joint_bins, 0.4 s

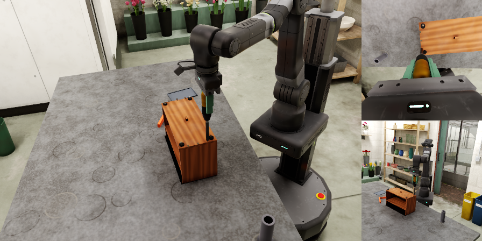R joints -1 24 64 0 91 32, 554 -55 326, 2 0 -100, -52 -85 -1, 32. Torso joints 355. Base. Camera 1167 478 867, -55 -60 -59, -69 72 -8

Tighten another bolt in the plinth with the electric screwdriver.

128 128 129 128 127 128 0 128 128 128 128
